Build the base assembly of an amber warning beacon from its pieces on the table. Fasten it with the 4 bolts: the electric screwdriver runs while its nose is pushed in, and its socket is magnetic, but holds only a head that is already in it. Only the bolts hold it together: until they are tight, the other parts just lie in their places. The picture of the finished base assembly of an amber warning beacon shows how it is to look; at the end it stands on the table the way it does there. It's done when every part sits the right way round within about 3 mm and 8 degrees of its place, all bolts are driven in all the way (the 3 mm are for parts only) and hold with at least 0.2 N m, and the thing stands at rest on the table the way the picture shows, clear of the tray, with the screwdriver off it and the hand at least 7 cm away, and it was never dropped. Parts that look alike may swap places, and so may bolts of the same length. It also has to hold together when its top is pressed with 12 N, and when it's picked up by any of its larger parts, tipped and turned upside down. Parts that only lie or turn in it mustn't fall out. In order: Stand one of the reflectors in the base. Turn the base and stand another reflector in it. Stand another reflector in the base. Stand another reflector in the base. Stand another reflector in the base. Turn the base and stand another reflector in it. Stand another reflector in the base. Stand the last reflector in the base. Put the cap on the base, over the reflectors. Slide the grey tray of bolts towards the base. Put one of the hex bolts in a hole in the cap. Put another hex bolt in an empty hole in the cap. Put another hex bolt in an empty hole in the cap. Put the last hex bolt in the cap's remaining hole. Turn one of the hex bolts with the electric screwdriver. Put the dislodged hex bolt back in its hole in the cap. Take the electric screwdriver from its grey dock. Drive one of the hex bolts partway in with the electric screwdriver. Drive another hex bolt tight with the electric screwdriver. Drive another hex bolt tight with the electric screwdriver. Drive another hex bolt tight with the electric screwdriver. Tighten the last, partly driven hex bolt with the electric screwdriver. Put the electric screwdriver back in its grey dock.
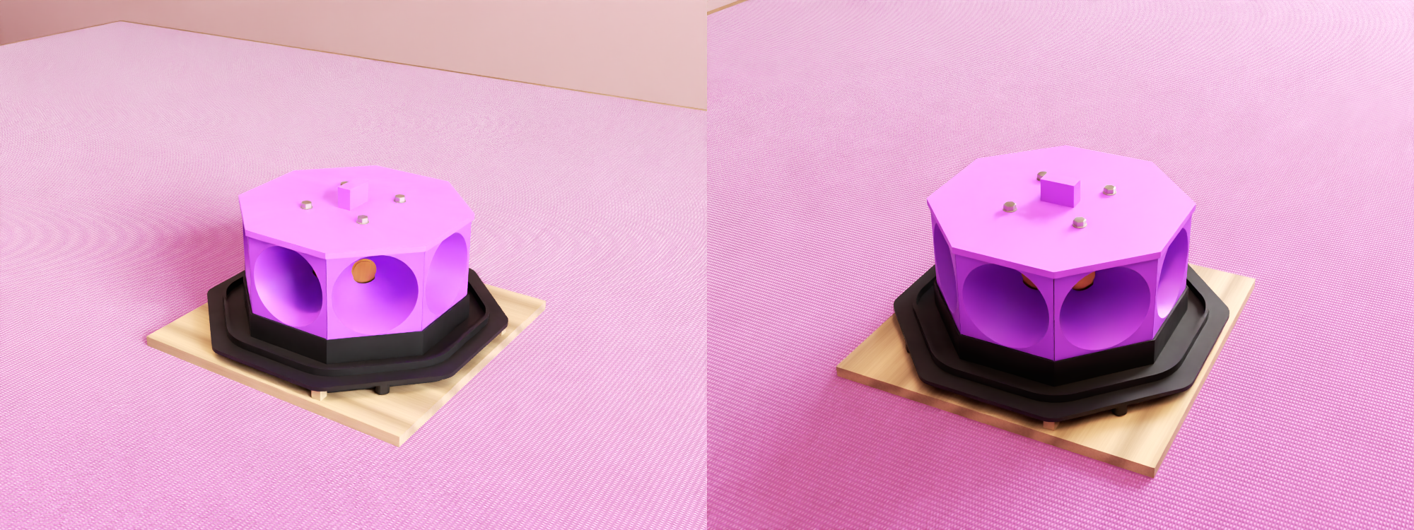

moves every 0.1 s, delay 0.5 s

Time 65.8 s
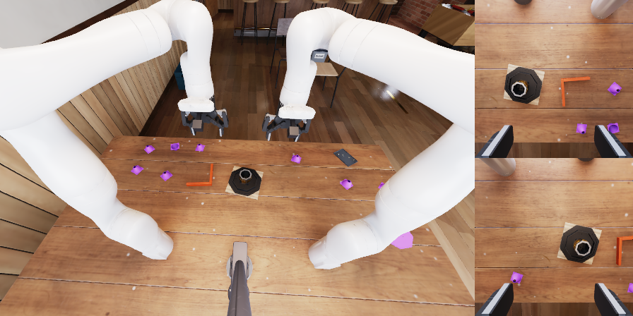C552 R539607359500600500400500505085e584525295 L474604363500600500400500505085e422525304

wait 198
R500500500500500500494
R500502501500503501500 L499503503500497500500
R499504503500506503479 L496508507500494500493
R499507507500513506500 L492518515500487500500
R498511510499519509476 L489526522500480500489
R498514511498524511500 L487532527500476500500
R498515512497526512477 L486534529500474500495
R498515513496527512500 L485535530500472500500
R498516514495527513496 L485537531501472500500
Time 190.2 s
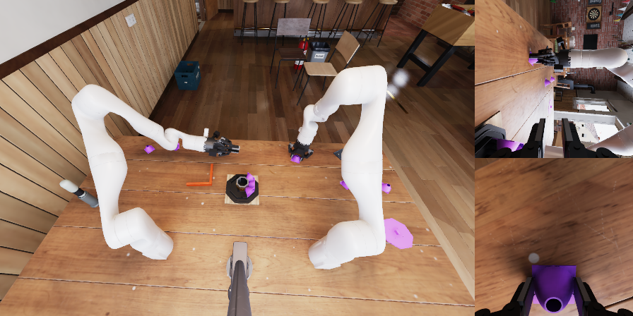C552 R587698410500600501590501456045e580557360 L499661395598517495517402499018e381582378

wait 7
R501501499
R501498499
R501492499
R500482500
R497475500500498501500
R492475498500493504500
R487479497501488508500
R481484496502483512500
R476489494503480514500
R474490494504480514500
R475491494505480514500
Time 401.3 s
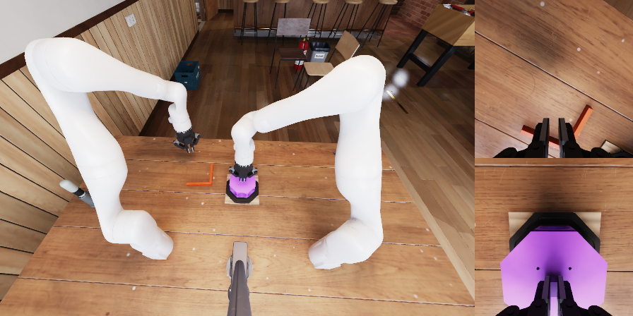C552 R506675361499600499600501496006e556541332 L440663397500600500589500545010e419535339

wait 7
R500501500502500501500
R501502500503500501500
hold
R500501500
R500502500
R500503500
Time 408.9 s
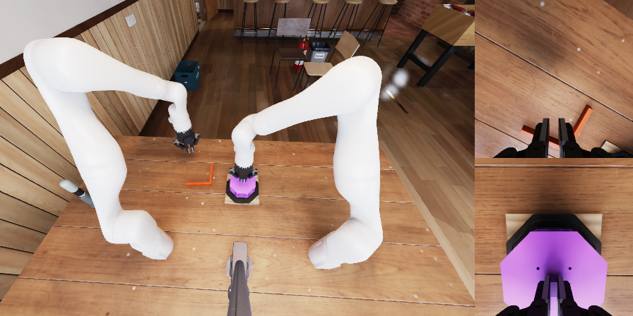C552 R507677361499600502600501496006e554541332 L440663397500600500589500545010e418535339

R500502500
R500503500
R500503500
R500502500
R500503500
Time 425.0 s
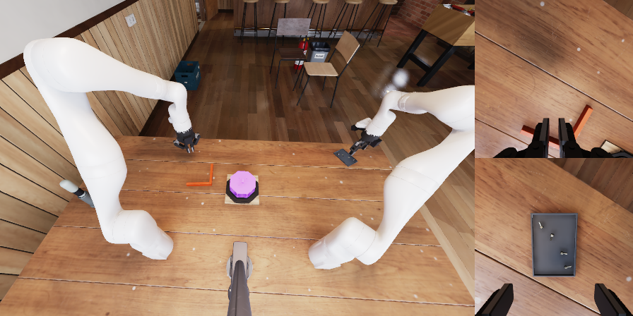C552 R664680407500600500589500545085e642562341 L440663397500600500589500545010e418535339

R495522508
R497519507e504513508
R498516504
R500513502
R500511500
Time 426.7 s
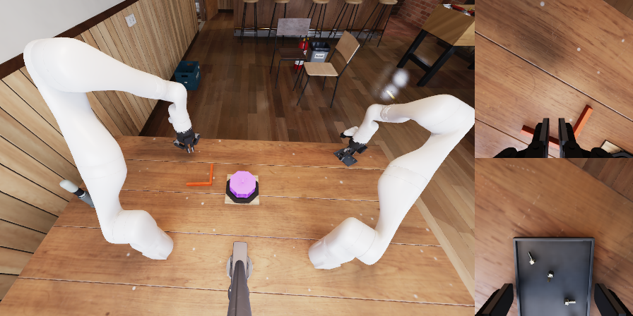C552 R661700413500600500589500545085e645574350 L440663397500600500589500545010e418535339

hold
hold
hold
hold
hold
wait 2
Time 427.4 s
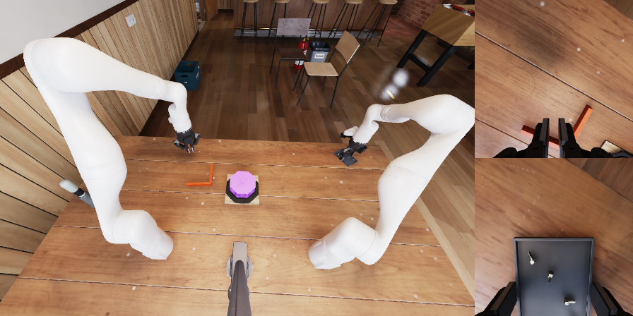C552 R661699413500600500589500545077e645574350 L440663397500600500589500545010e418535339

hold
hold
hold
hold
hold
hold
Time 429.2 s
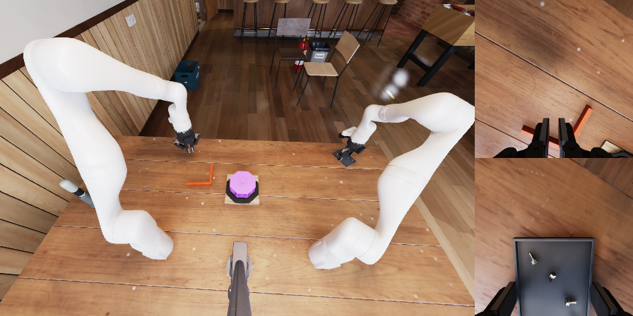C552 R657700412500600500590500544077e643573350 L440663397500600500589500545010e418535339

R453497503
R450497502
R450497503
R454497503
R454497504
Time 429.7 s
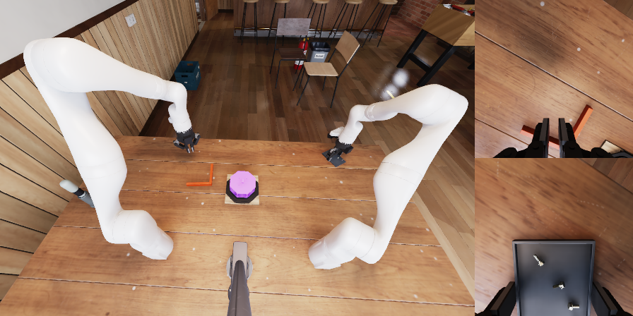C552 R640700413500600500589500545077e634568354 L440663397500600500589500545010e418535339

R453497504
R453497503
R455497503
R454498503
R454498503
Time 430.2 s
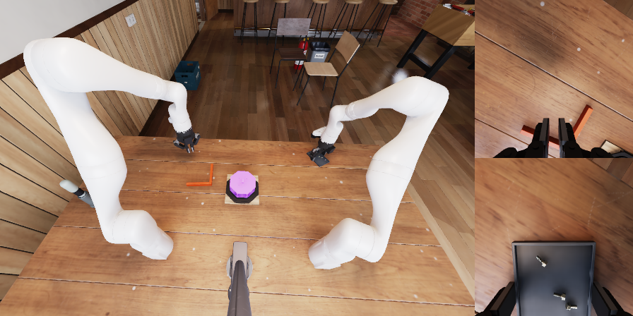C552 R617700413500600500589500545077e621564358 L440663397500600500589500545010e418535339

R451498502e476500506
R453494502
R453497503
R459494504
R455495503
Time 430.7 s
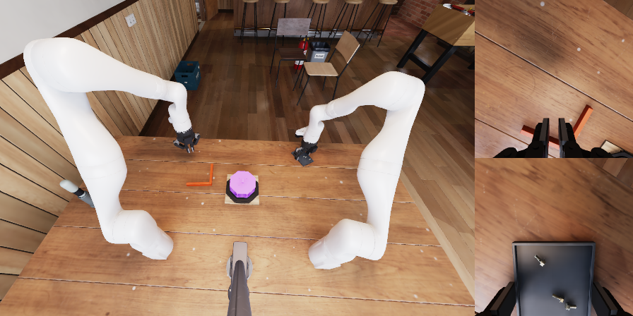C552 R595700414501600500589500545077e606563362 L440663397500600500589500545010e418535339

R456496500
R458497501
R458497502
R456497502
R456497502
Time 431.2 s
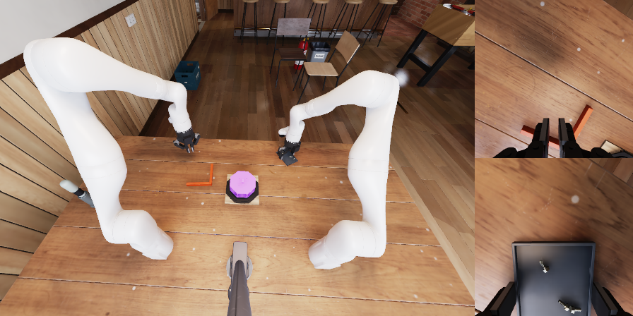C552 R571700415500600500589500545077e593563365 L440663397500600500589500545010e418535339

R457496502
R458498501
R459497501
R460497501
R464497501
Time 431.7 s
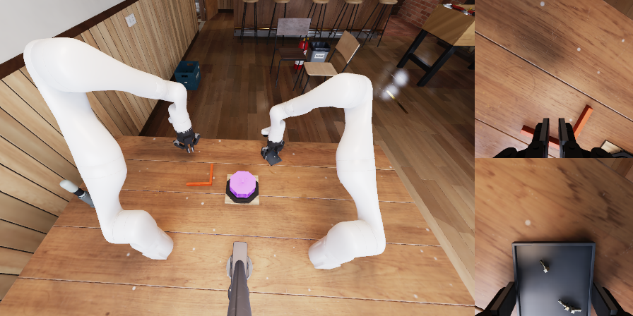C552 R548700416500600500589500545077e577566367 L440663397500600500589500545010e418535339

R467497501
R473496501
R478497501
R483497502
R487497502
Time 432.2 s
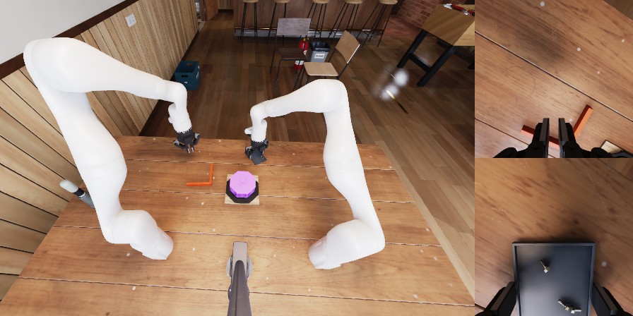C552 R526700416500600500589500545077e563570368 L440663397500600500589500545010e418535339

R492497500
R495497500
R497496501
hold
hold
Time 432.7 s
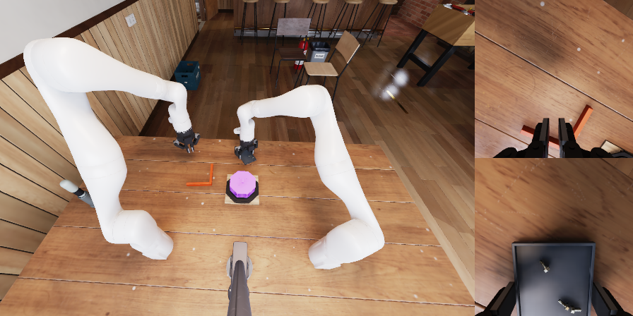C552 R512699417500600500589500545077e554574368 L440663397500600500589500545010e418535339

hold
hold
hold
hold
hold
hold
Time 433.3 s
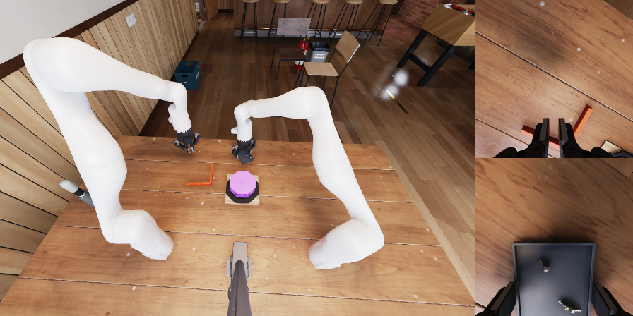C552 R509699417500600500589500546077e552575368 L440663397500600500589500545010e418535339

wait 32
R500500500500500500514
hold
hold
hold
R501503497
R501500498
R500494500
R500488500500501500500
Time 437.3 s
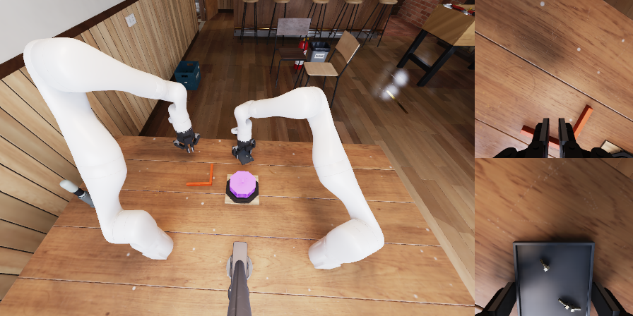C552 R509699417499600500589500545085e552575368 L440663397500600500589500545010e418535339

R500484501500504500486
R499485501500510500500
R499491500499517500463
R497495501500523500500
R498498503500527500470
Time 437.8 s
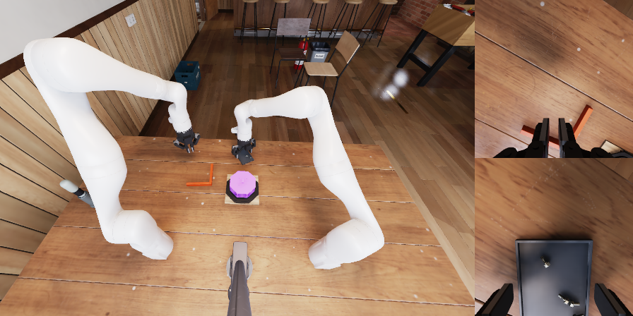C552 R509698417500600500589500546085e552575367 L440663397500600500589500545010e418535339

R497499502500529500500
R499500502500530500480e493502498
R497500501500529500500
R498500502500529500500
R497500502500529500500
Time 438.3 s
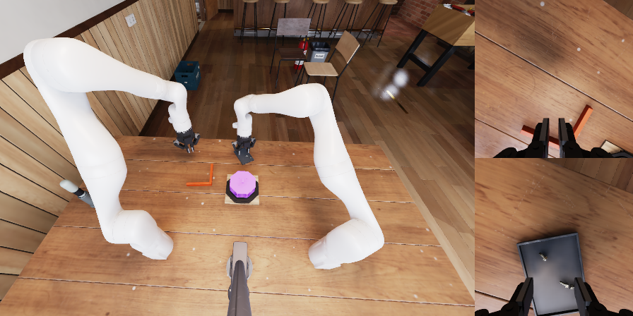C552 R509692418500600500597500523048e551571364 L440663397500600500589500545010e418535339

R498500503500529500500
R497499502500529500500
R498499502500530500500
R498500502500530500503
R497500502500529500500
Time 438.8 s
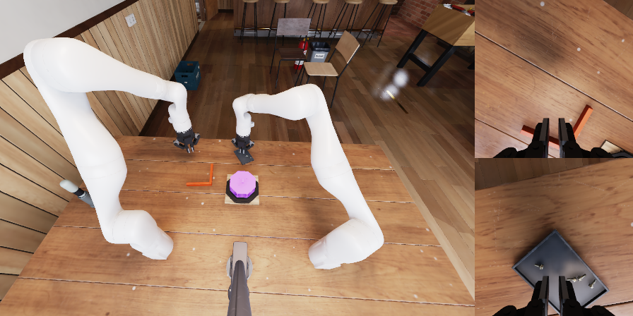C552 R508691419499600500595501470011e547572363 L440663397500600500589500545010e418535339

R498500503500529500500
R497499502500529500496
R498500502500529500500
R498500502500529500500
R498499503500529500500
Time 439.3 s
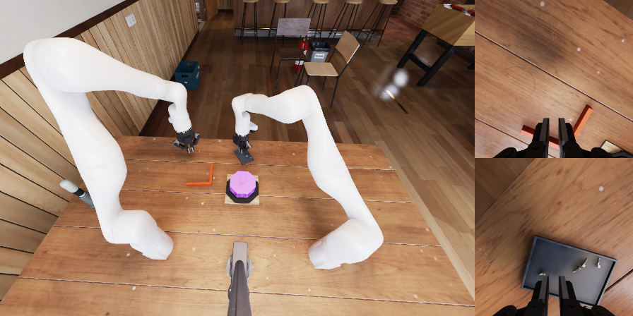C552 R506691420499600501565501424011e541572360 L440663397500600500589500545010e418535339

R498499502500530500500
R497499502500529500500
R498500502499528500500
R499500502499527500500
R498500501500522500500
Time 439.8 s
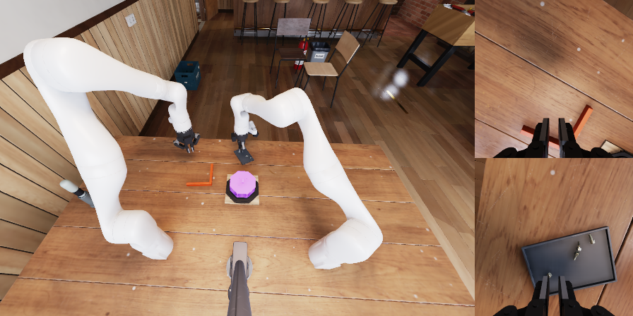C552 R505691421499600501517501401010e536574358 L440663397500600500589500545010e418535339

R498499501500514500500
R500499501500508500500
hold
hold
hold
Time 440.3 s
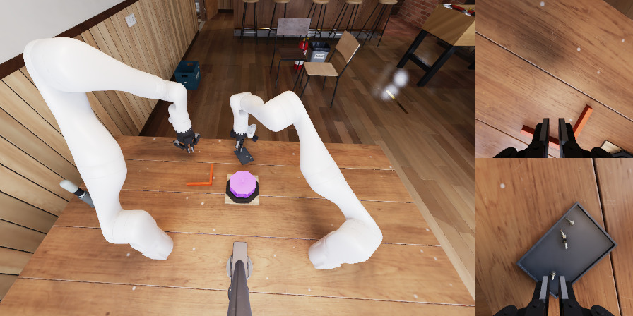C552 R504691422500600500469500405010e532576357 L440663397500600500589500545010e418535339

R500500500
hold
hold
hold
hold
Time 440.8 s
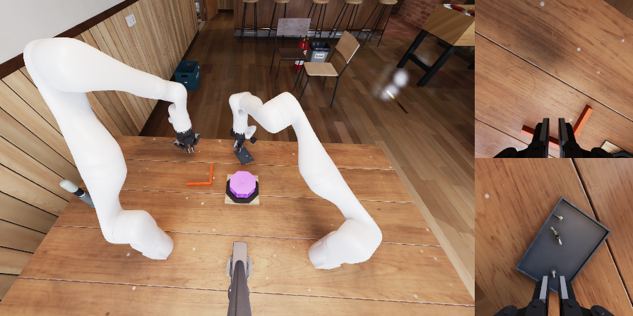C552 R504690422500600501451500413010e531577357 L440663397500600500589500545010e418535339

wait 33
R502502499500498500500
R504505499500495500500
R506508498500493500500
R506508499500492500500
R505508499500494500500
R503507500500497500500
R500507499
R499506500
R500505500
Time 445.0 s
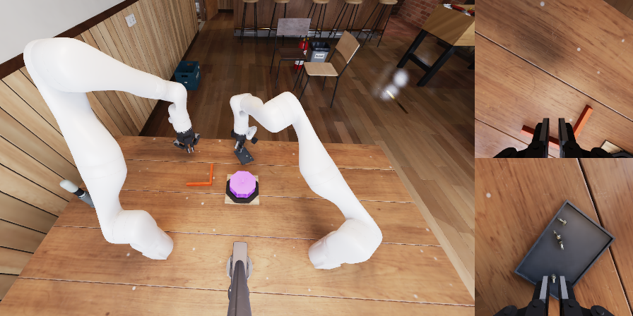C552 R505692422500600500457500410010e531576357 L440663397500600500589500545010e418535339

hold
hold
R500500500500500500490
hold
hold
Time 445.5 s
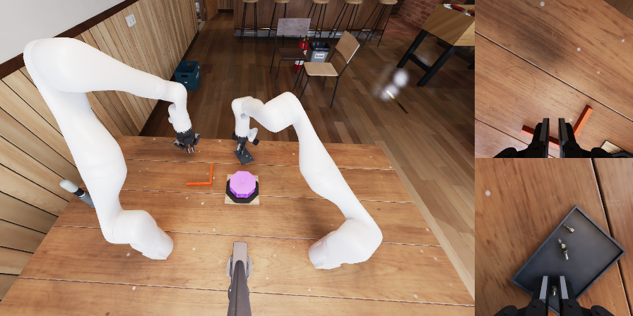C552 R506696422500600500462500407010e532577358 L440663397500600500589500545010e418535339

hold
hold
hold
hold
hold
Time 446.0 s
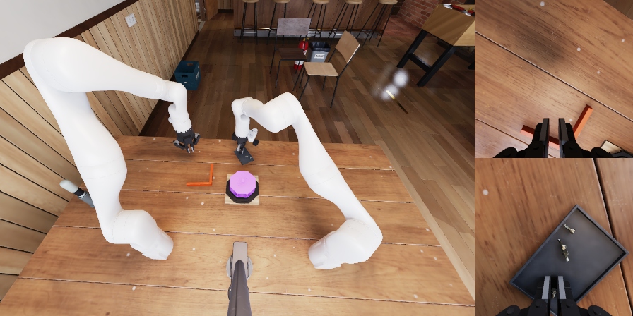C552 R506697422500600500462500407006e532578358 L440663397500600500589500545010e418535339

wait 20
R500499500
R500496500
R500489500
R500482500
R500478499500498500500
R500478497499494501500
R500482494498488503500e518487502
R501488492497482505500
R502493489497477507500e529489509
R501496488497475508500e533491512
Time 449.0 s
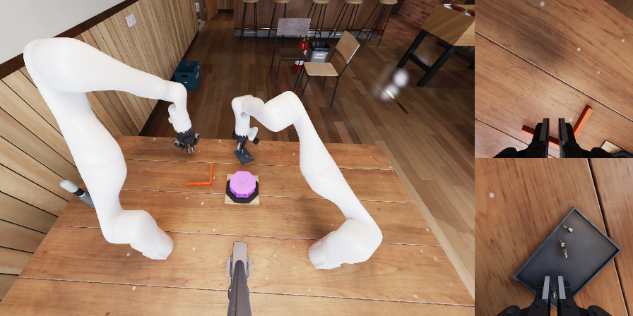C552 R507693421500600500462500407006e532576357 L440663397500600500589500545010e418535339

R501495489497475508500
R501496488497476508500
R502496488498476509500
R502496489499476510500
R502496489500476510500
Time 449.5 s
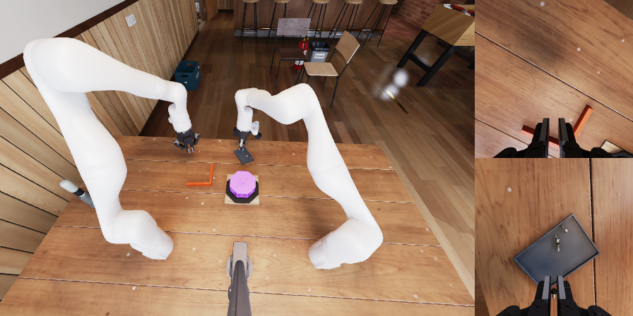C552 R507685418494600496488495401006e542569358 L440663397500600500589500545010e418535339

R501497488500476510500
R502497488501476511500
R502496488501477511500
R502496488502477511500
R500496488502477512500
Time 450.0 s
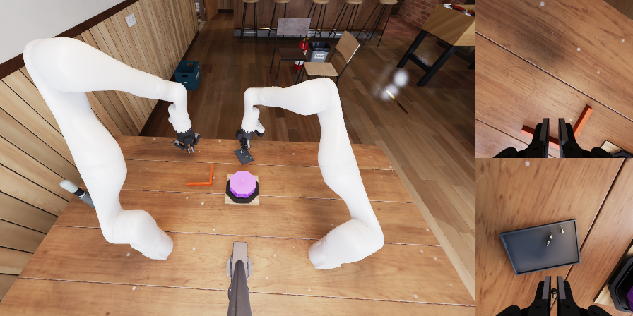C552 R508683412482598487533494406006e555566362 L440663397500600500589500545010e418535339

R501497489503477512500e529506509
R502497488503477513500
R501496488503477514500 L502501500500501500500
R501495488504478514500 L505502501500504500500
R501496488505478514500 L509504502500508500500
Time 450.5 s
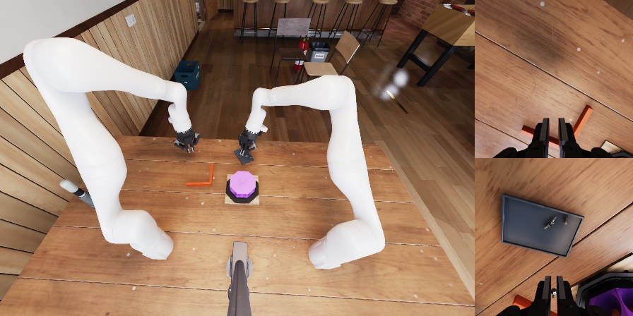C552 R508681406472594480567504426006e568565365 L440663397500600500589500545010e418535339

R502496488506478515500 L515506504500514500500
R502496488506478515500 L522509506500519500500
R502496488507479516500 L527511508500523500500
R501496487507478517500 L529511509500526500500
R502495487508479517500 L529511509500527500500
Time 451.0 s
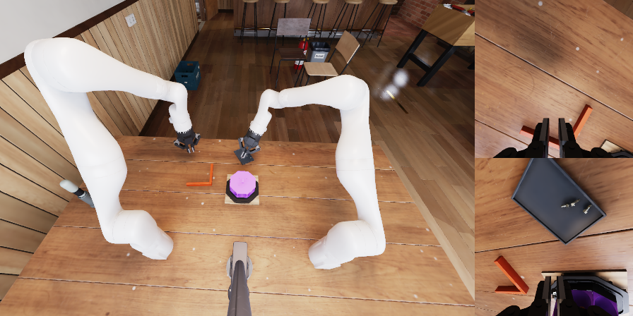C552 R508679400461588472588527461006e582569369 L441664397500600500590500544010e418535339

R501495487508479517500 L530511508500526500500
R502496488509480518500 L531512508500527500500
R503497487510480519500 L532513508501528500500
R502495487511480520500 L532513508500528500500
R501495486511480520500 L531512509500527499500
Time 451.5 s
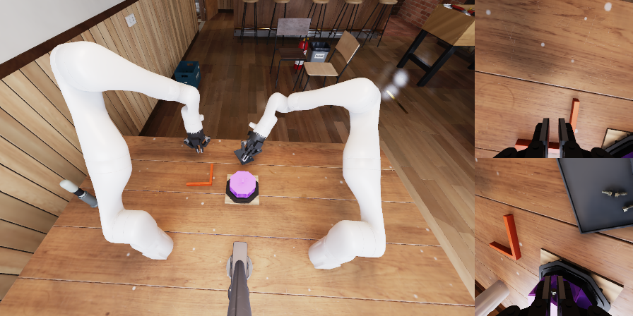C552 R509676393450579463583556507006e596574372 L453668400500600500600500508010e421540348

R501496486511481520500 L531512510500527499500
R502496487512482521500 L531513509501528500500
R502495487512483522500 L532513509501528500500
R502495487513484522500 L531513509500528500500e512523521
R502495487513485522500 L531513509500528500500
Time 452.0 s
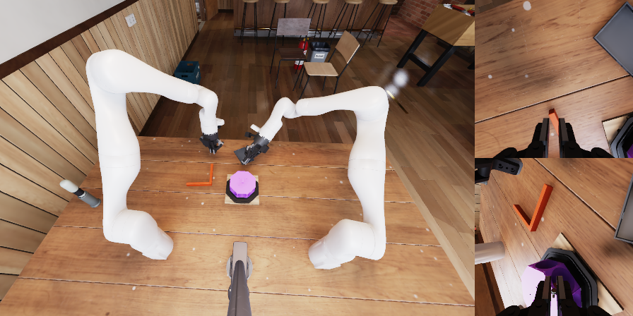C552 R510674386441568456551573545006e610583375 L469675405499600500591500459010e427548359

R502495486514485522500 L531513509500528499500
R502496487514486522500e523539499 L532512509500528499500
R501495486514487522500 L531512509500527500500
R502496487515488522500 L531512507501525500500
R502495486515488523500 L526511507501523500500
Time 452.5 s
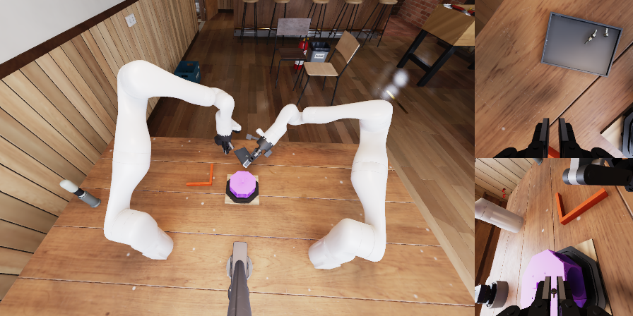C552 R511671379433554450503570572006e624598376 L486681410500600500559500419010e434559369

R502496487515490523500 L518508506500517500500
R502497488514491522500 L511505503500510500500
R502502491512493517500 L505503501
R501508493508495512500 L501501500500501500500
R500513497504497507500
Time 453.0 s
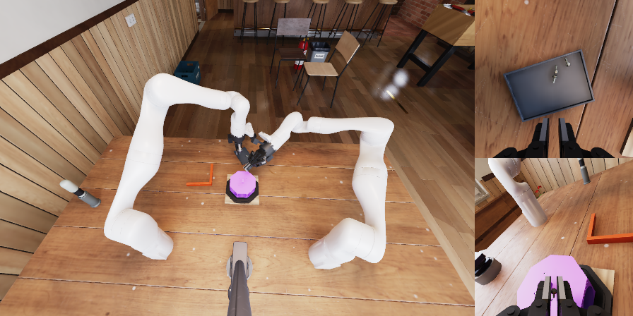C552 R512668372427540445460540583006e635617375 L502688414500600500512500401010e443572377

R500517499
R500514500
R499509499500500500500
R500504500
hold
